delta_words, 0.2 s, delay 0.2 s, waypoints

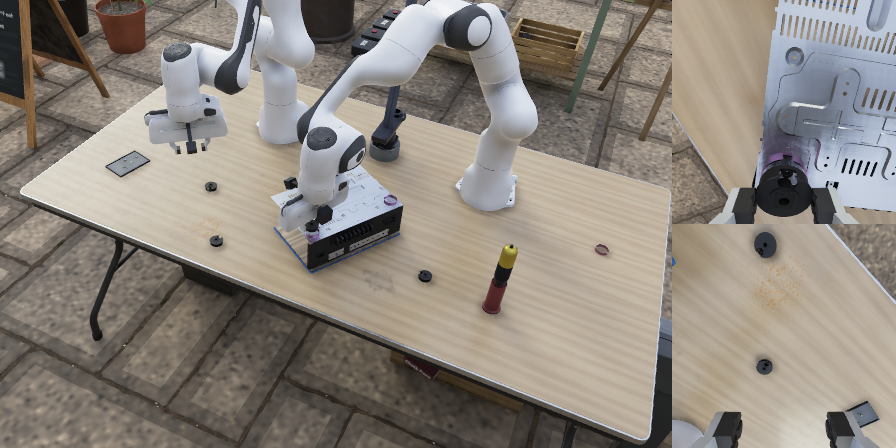R -341 985 1348, 0 100 0, -96 0 -26, 56. L -10 1070 1163, -6 99 8, 75 -1 66, 36. Camera 1215, 3 68 73, 100 -5 0

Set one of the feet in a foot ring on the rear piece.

R right 0 tipaway 0 L right 2 down 6 near 2 tipaway 2 tipleft 1 close 36
